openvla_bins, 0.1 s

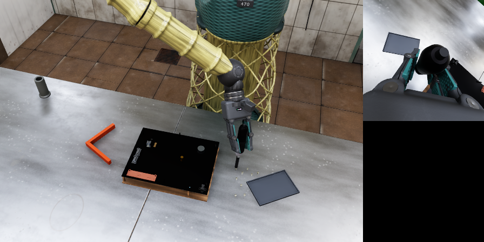R 191 76 1105, 17 98 13, -97 19 -17, 29. Base. Camera 1762, 0 -69 -73

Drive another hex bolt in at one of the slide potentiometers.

128 128 128 128 128 128 0 128 128 128
